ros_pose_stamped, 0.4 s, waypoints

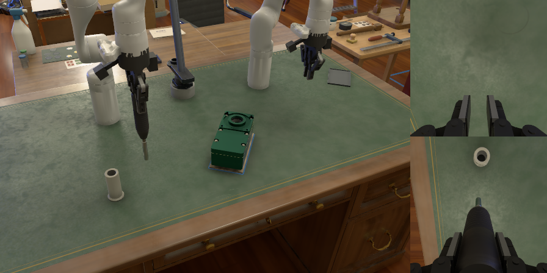R 483 -298 312, 0 0 -100, -100 0 0, 35. L 385 318 221, 0 0 -100, -99 16 0, 17. Camera 1319 -482 829, -73 32 -60, 40 91 0
right_pose: {position: {x: 0.4833, y: -0.2977, z: 0.3116}, orientation: {x: 0.708, y: -0.706, z: 0.002, w: 0.001}}
right_gripper: {position: 0.0354}
left_pose: {position: {x: 0.3853, y: 0.3181, z: 0.2208}, orientation: {x: -0.649, y: 0.761, z: -0.002, w: 0.001}}
left_gripper: {position: 0.0174}

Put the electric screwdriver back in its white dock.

right_pose: {position: {x: 0.4754, y: -0.3993, z: 0.3147}, orientation: {x: 0.707, y: -0.707, z: 0.003, w: 0.005}}
right_gripper: {position: 0.0256}
left_pose: {position: {x: 0.3853, y: 0.3182, z: 0.2209}, orientation: {x: -0.649, y: 0.761, z: -0.002, w: 0.001}}
